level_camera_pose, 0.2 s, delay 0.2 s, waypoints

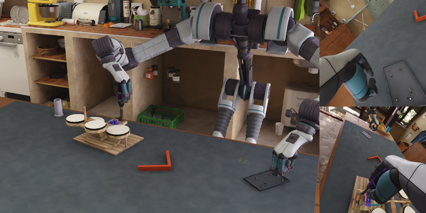R -176 597 1625, -3 100 4, 61 5 -79, 25, tips 23 36 153, 33 81 154, 9 82 153. L 444 717 1159, 0 100 0, 78 0 63, 0, tips 24 -44 134, 27 -72 136, 9 -54 93. Base. Camera 1547, 0 37 93, 100 0 0
R456649656497600504561505421025t500500500i500500500m500500500 L611679540500600500578500563000t500500500i500500500m500500500 B500500500

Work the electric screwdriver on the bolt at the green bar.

R456649656497600504576505435010t502528490i499489497m499486495 L611679540500600500579501562000m500500499 B501500500
